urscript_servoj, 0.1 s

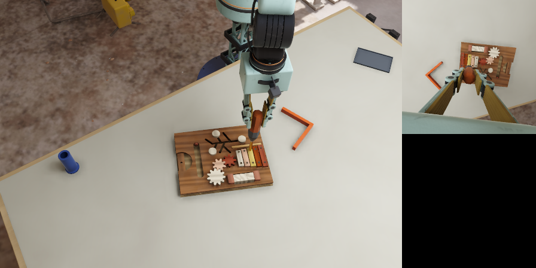R joints 37 49 105 0 26 -10, 648 -464 222, 2 -1 -100, -46 -89 0, 33. Torso joints 295. Base. Camera 1098 -937 1103, -47 29 -83, 54 84 -1
servoj([0.6454, 0.8466, 1.8298, 0.0063, 0.4488, -0.1822])
rq_move(207)
set_torso([0.295])
set_base([0.000, 0.000, 0.0000])

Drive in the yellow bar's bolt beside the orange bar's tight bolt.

servoj([0.6449, 0.8519, 1.8229, 0.0033, 0.4590, -0.1792])
rq_move(255)
